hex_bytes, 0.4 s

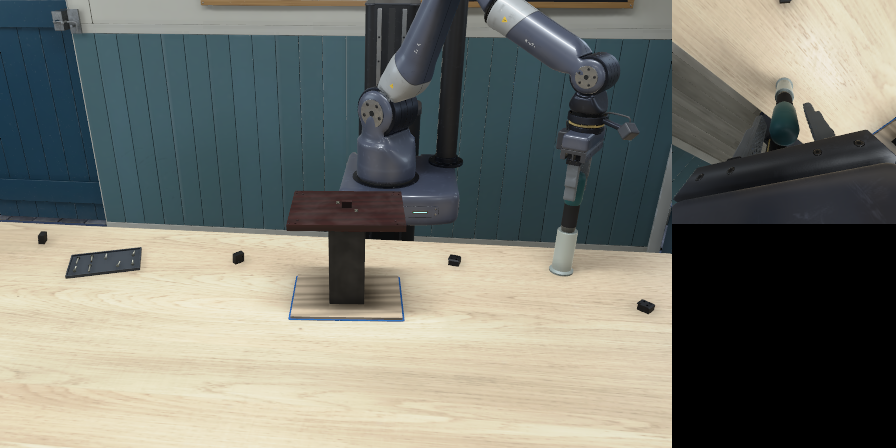R 464 466 1129, 0 100 0, -60 0 -80, 56. Base. Camera 649, 0 43 90, 100 1 0

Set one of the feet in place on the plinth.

80A80350280580F7CC7E7800800800
